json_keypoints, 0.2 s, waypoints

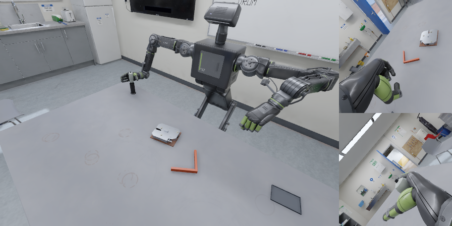R 356 -523 169, 72 68 12, 67 -73 15, 96, tips 15 -12 123, 21 106 124, 4 106 125, -13 107 121, -28 104 102. L 400 376 248, -1 -2 -100, -87 50 0, 11, tips 18 -29 107, 18 -65 108, 6 -43 74, -10 -41 66, -21 -39 60. Base. Camera 993 422 714, -60 -50 -63, -65 76 2
{"right": {"points": [269.3, -605.1, 154.7, 316.9, -480.7, 159.8, 394.4, -565.1, 177.5], "thumb": [15.5, -12.1, 123.1], "index": [20.9, 105.7, 124.2], "middle": [4.1, 106.1, 125.2], "ring": [-12.5, 106.9, 121.4], "little": [-28.3, 103.9, 102.5]}, "left": {"points": [401.0, 378.3, 368.3, 386.3, 384.1, 248.3, 412.8, 368.9, 248.2], "thumb": [17.6, -28.7, 106.6], "index": [17.6, -65.2, 108.0], "middle": [6.4, -43.2, 73.7], "ring": [-10.3, -40.7, 66.4], "little": [-21.1, -38.6, 59.9]}, "base": [0.0, 0.0, 0.000]}

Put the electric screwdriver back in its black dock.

{"right": {"points": [268.9, -603.9, 154.2, 316.8, -479.7, 160.2, 394.0, -564.5, 177.7], "thumb": [15.4, -12.2, 123.1], "index": [20.9, 106.2, 124.2], "middle": [4.1, 106.3, 125.2], "ring": [-12.7, 107.2, 121.1], "little": [-28.4, 104.3, 102.6]}, "left": {"points": [401.1, 378.6, 368.2, 386.4, 384.2, 248.3, 412.9, 368.9, 248.2], "thumb": [17.5, -28.7, 106.6], "middle": [6.4, -43.2, 73.9], "little": [-20.9, -38.5, 59.9]}, "base": [0.0, -0.2, 0.000]}
